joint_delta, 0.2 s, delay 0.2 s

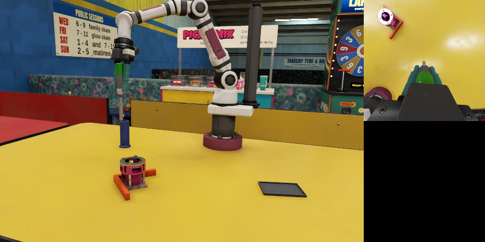R joints 55 21 87 -15 78 -71, 271 -342 258, 15 -2 -99, -16 -99 0, 28. Camera 1145 196 340, -93 -31 -20, -32 95 2

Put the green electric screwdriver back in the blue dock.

R618488517500511378472
